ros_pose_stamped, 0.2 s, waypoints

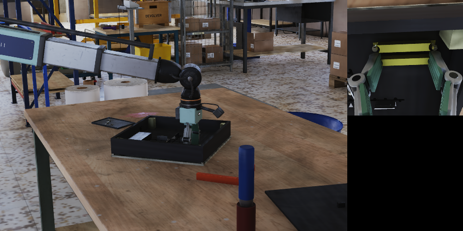R 730 -312 33, 0 1 -100, -69 -72 -1, 63. Base. Camera 16 -1910 583, 37 90 -25, 92 -38 -2
pose: {position: {x: 0.7298, y: -0.3125, z: 0.0335}, orientation: {x: -0.928, y: 0.373, z: 0.000, w: 0.004}}
gripper: {position: 0.0626}
base: {forward: 0.0000, left: 0.0000, turn_left: 0.000}

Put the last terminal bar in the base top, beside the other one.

pose: {position: {x: 0.7299, y: -0.3135, z: 0.0335}, orientation: {x: -0.929, y: 0.369, z: 0.002, w: 0.002}}
gripper: {position: 0.0767}
base: {forward: 0.0000, left: -0.0001, turn_left: 0.000}
